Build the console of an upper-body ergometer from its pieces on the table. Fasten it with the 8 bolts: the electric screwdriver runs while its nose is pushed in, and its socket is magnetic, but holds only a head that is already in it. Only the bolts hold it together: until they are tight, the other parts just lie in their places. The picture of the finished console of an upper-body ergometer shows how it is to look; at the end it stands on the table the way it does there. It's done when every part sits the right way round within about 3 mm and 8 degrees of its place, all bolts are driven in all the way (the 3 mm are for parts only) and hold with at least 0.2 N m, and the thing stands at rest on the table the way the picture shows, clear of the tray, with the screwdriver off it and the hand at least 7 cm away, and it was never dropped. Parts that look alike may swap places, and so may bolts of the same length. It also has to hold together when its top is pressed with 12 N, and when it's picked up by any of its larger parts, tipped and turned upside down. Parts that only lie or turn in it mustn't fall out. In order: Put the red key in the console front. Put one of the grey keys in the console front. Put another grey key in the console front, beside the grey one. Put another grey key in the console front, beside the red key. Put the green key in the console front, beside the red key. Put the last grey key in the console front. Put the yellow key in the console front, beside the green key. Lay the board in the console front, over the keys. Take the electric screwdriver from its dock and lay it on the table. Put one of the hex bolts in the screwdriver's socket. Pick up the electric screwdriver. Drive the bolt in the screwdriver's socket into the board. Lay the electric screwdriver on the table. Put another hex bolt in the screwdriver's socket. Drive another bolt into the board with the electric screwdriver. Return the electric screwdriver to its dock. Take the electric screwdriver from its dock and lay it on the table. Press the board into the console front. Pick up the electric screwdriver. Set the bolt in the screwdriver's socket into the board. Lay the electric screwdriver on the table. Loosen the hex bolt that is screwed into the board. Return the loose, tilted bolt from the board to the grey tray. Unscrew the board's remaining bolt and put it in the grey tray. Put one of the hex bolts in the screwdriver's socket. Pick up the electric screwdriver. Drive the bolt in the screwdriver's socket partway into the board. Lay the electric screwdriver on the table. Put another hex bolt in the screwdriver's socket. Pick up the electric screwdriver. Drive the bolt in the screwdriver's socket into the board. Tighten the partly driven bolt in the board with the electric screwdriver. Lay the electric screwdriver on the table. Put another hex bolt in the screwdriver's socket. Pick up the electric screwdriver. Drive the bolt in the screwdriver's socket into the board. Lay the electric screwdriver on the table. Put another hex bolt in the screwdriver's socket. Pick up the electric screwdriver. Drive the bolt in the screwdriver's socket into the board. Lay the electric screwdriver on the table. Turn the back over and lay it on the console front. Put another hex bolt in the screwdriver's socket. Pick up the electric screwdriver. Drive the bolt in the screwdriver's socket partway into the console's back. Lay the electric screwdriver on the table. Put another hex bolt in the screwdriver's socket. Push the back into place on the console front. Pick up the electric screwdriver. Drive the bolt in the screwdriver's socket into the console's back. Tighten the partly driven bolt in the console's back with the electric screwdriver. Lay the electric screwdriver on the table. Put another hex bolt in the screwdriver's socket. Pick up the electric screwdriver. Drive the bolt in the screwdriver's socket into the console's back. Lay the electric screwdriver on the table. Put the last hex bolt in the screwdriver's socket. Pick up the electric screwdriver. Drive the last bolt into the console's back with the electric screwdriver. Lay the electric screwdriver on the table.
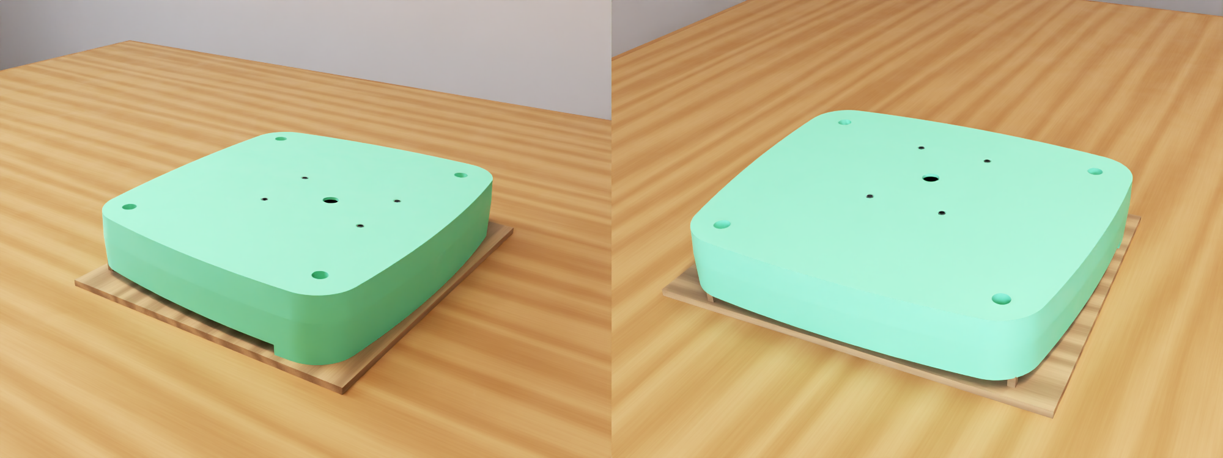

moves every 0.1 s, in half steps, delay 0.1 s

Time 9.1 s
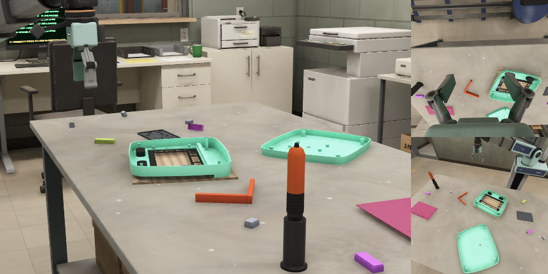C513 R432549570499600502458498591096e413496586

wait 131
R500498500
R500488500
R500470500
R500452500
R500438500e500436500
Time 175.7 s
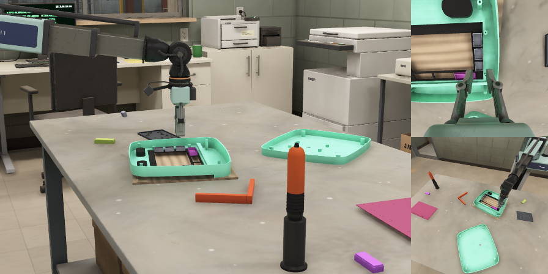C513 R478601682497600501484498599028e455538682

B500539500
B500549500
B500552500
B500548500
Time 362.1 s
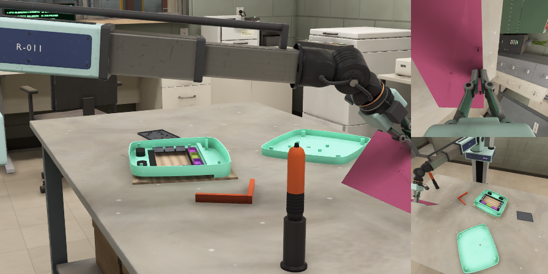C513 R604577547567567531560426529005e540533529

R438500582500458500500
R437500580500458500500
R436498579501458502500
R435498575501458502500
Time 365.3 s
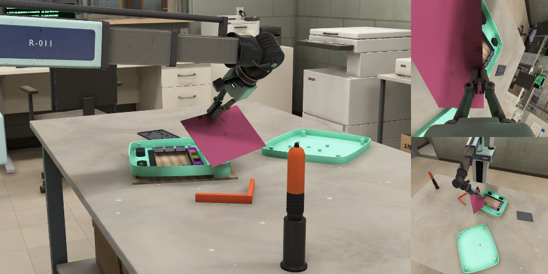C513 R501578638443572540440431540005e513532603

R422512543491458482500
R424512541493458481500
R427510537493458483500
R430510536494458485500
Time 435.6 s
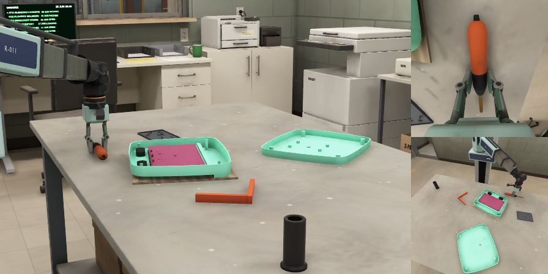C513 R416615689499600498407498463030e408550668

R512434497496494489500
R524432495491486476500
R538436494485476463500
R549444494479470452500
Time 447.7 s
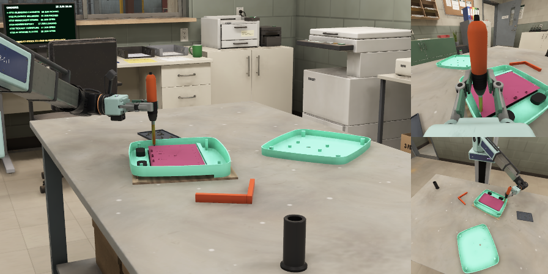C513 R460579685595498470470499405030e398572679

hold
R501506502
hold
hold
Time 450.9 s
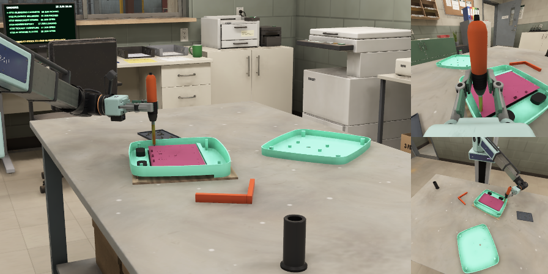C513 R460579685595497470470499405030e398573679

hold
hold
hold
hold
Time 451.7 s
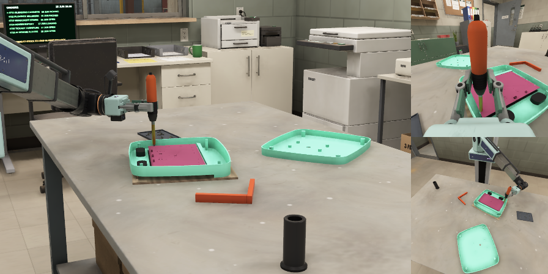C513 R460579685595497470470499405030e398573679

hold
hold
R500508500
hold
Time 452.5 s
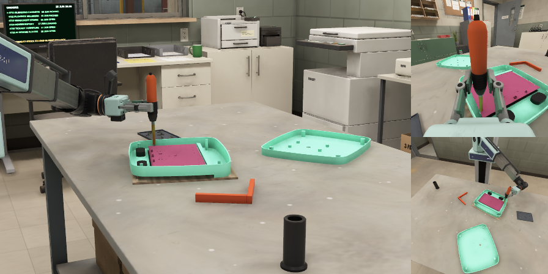C513 R460579685595497470470499405030e398573679

hold
hold
hold
hold
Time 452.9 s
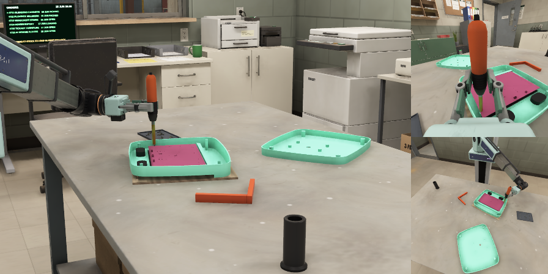C513 R460579685595497470470498405030e398573679

hold
hold
hold
hold
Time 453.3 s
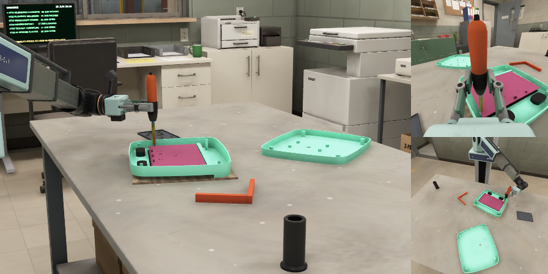C513 R460579685595497470470499405030e398573679

hold
R501508502
hold
R499506503
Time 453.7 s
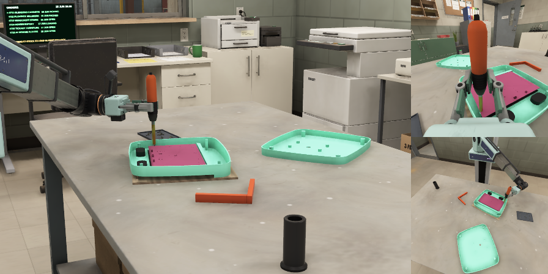C513 R460579685595497470470498405030e398573679

hold
hold
R498508501
hold
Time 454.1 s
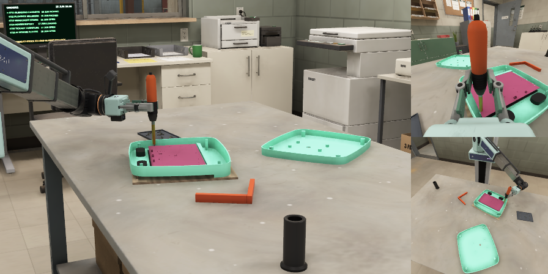C513 R460579685595497470470498405030e398573679

R497508499
R499506498
hold
R502508499
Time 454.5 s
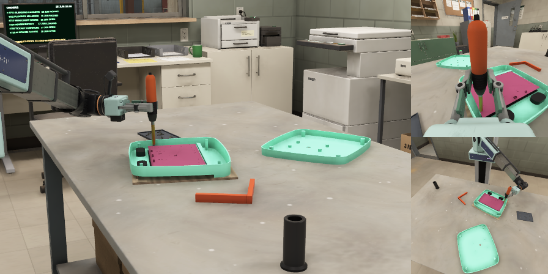C513 R459579685595497470470499405030e397573679

R504508500
hold
R503506503
hold
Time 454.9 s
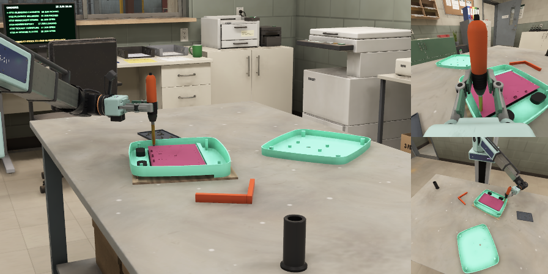C513 R460579685595498470470499405030e398573679

R501506504
hold
hold
hold
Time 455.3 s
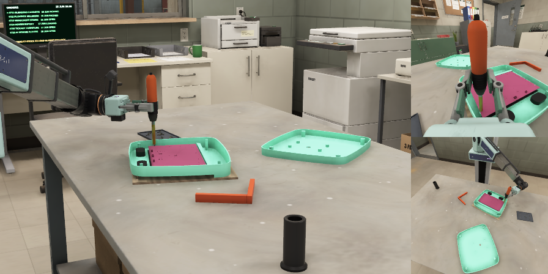C513 R460579685595498470470498405030e398573679

R498508501
hold
R498506501
hold
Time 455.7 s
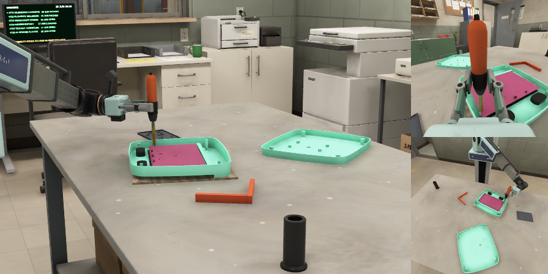C513 R460579685595497470470499405030e398573679

hold
R501508502
hold
hold
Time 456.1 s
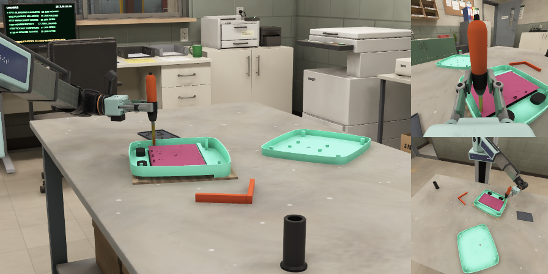C513 R460579685595497470470498405030e398573679

R500506500
hold
hold
hold
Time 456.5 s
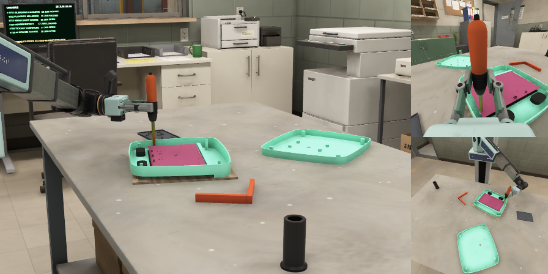C513 R460579685595497470470499405030e398573679

hold
hold
hold
hold
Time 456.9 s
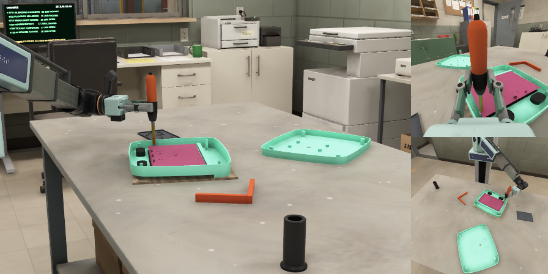C513 R460579685595497470470499405030e398573679

hold
hold
hold
hold
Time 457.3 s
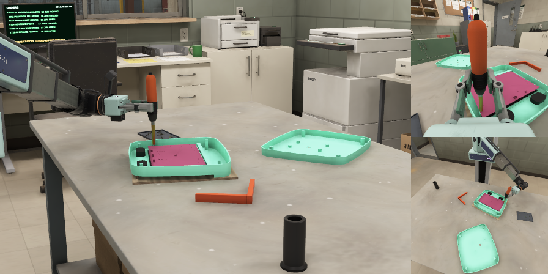C513 R460579685595498470470499405030e398573679

hold
hold
R501508502
hold
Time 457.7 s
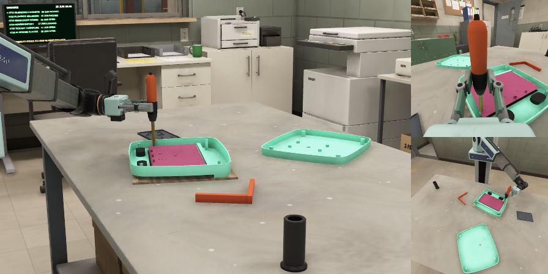C513 R459579685595498470470498405030e398573679

R501506502
hold
R501506502
hold
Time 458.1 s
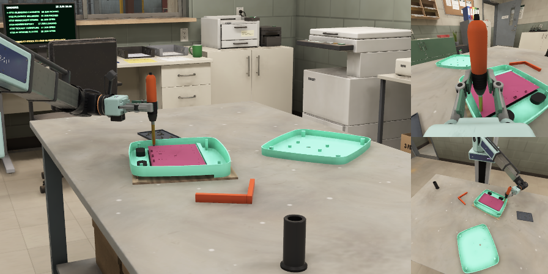C513 R460579685595498470470498405030e398573679

hold
hold
hold
hold
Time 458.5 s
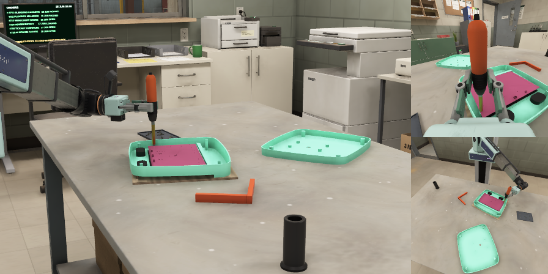C513 R460579685595497470470498405030e398573679

hold
R501508502
hold
hold
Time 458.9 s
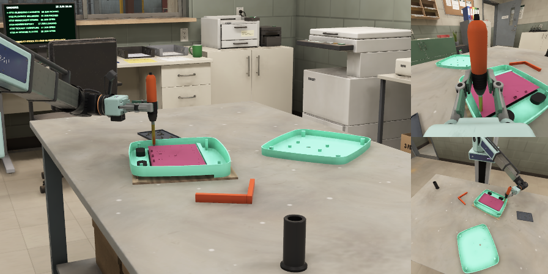C513 R460579685595497470470498405030e398573679

R501506502
hold
hold
R500508500
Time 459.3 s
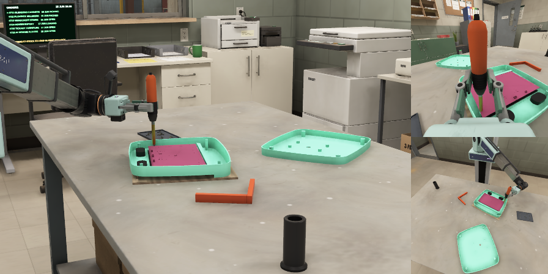C513 R460579685595497470470498405030e398573679

hold
hold
R501506502
hold
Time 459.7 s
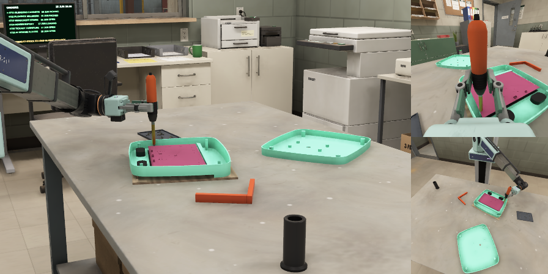C513 R460579685595497470470499405030e398573679

hold
R501508502
hold
hold
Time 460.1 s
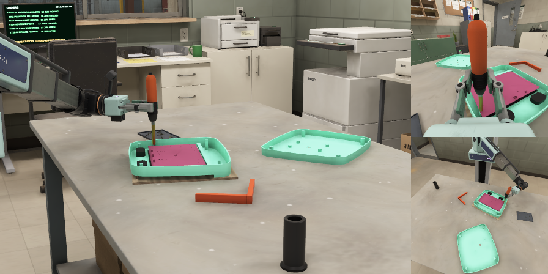C513 R460579685595497470470498405030e398573679

hold
hold
hold
hold
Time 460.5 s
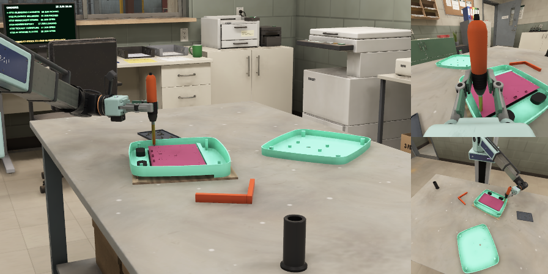C513 R460579685595497470470498405030e398573679

hold
hold
hold
hold
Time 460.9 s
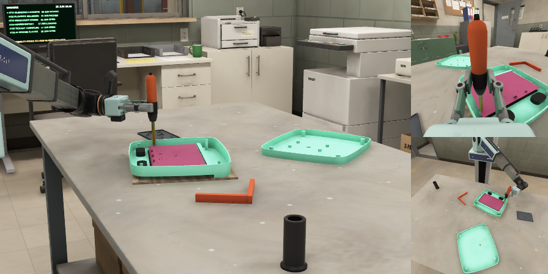C513 R460579685595497470470498405030e398573679

hold
hold
hold
hold
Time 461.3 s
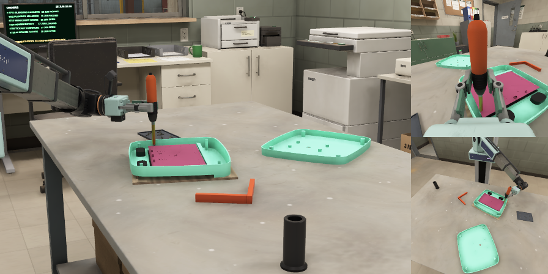C513 R460579685595497470470498405030e398573679

hold
hold
hold
hold
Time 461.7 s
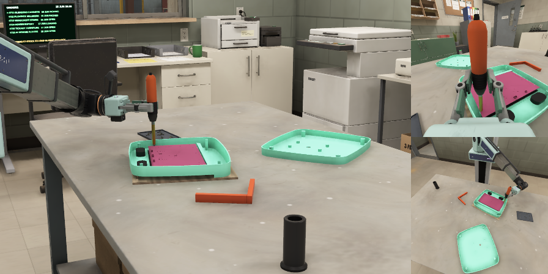C513 R460579685595497470470498405030e398573679

hold
hold
hold
hold
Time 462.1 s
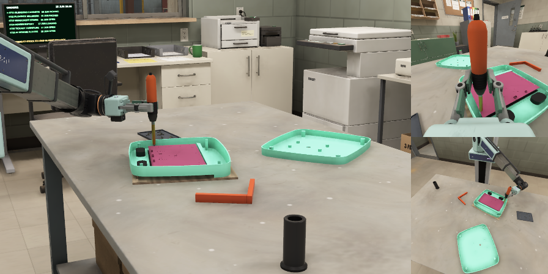C513 R460579685595497470470498405030e398573679

hold
hold
hold
hold
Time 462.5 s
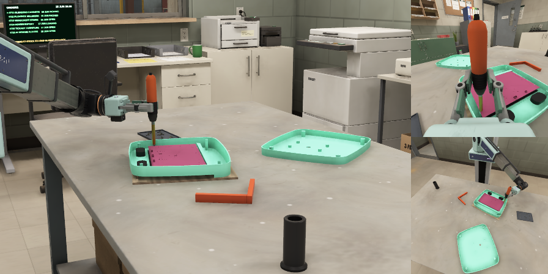C513 R460579685595497470470498405030e398573679

hold
hold
hold
hold
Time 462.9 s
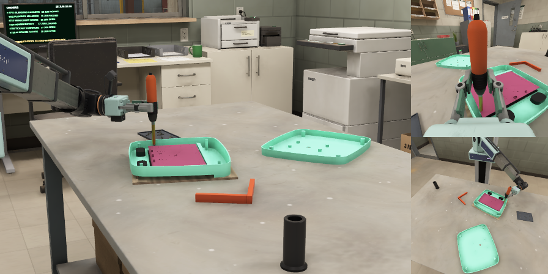C513 R460579685595497470470498405030e398573679

hold
hold
hold
hold
